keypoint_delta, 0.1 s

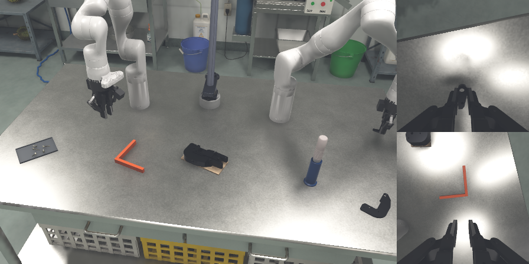R -330 746 1022, 0 100 -1, -54 -1 -84, 21. L 762 905 1124, -1 100 0, -33 0 -94, 16. Camera 978, 0 64 77, 100 0 0

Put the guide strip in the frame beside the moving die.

R500500500500500500500500500 L498499500506500514495500484
